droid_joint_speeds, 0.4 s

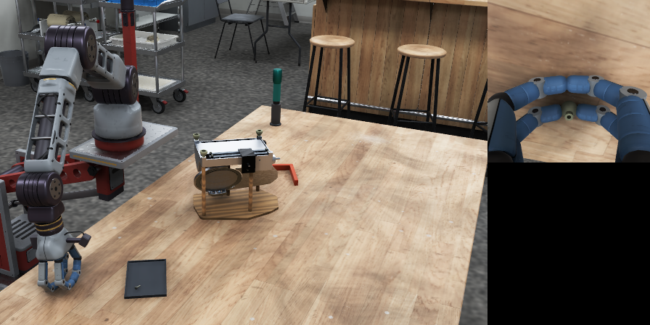R joints 69 57 81 11 42 -2, 559 -610 3, 13 3 -99, 26 -97 0, 0, tips 18 -8 130, 18 5 130, -18 15 130, -18 -16 130. Torso joints 380. Base. Camera 1390 -1491 825, -36 84 -40, 91 41 2

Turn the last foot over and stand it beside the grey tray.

[0.28, 0.04, 0.02, 1.04, 0.25, -1.01, 1.00, 0.000, 0.000, 0.000, 0.000, 0.000, 0.000, 0.000, 0.000, 0.000, 0.000, 0.000, 0.000, 0.000, 0.000, 0.000, 0.000]
